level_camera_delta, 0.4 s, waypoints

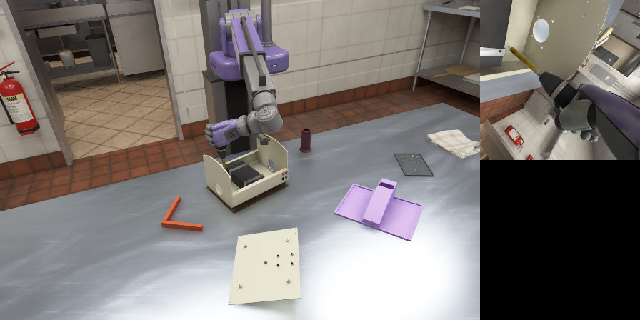R -138 516 988, -62 18 76, -71 26 -65, 0, tips 37 65 102, 19 31 75, 6 29 74, -9 26 68, -19 28 64. Base. Camera 711, -3 53 84, 100 6 0

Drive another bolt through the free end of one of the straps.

R505507504499500499500t497510493i500499477m500500498r499502484l502501500 B500500500
